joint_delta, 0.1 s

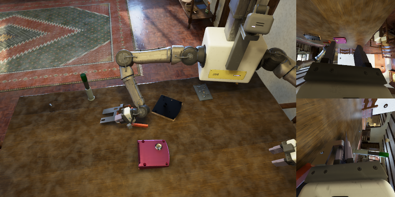R joints 32 88 -74 117 9 -96 -134, 323 -640 62, 16 -92 -36, 0 -37 93, 3. L joints 74 44 -67 94 107 -73 -53, 565 157 217, 0 -64 -77, 99 -11 9, 52. Torso joints 496. Base. Camera 986 -371 1095, -63 -7 -77, -10 100 -1

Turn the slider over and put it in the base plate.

R511521515522513493478498 B500500500
